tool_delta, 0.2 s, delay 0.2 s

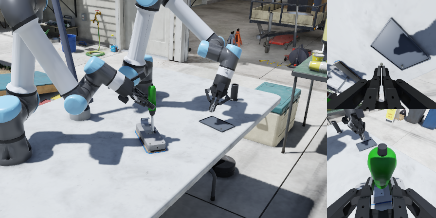R -46 585 1408, 78 61 13, 17 -1 -98, 31. L 246 670 1585, -32 90 -29, 94 27 -20, 2. Camera 758, 1 40 92, 100 -2 0

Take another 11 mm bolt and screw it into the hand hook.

R500500499500500500490 L490487496505491467498
